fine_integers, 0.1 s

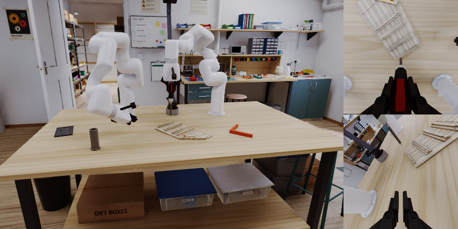R 334 -296 847, -56 69 -47, 77 21 -60, 8. L 252 -54 1004, 0 -1 -100, 0 -100 1, 28. Camera 1562 -283 1245, -94 17 -30, 17 98 0
33399,-29605,84718,-15046,-14021,-855,799,25215,-5414,100437,31348,17,14,2840

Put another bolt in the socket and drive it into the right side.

32498,-33906,84379,-17747,-12247,852,900,23930,-4055,98929,31395,19,-25,9
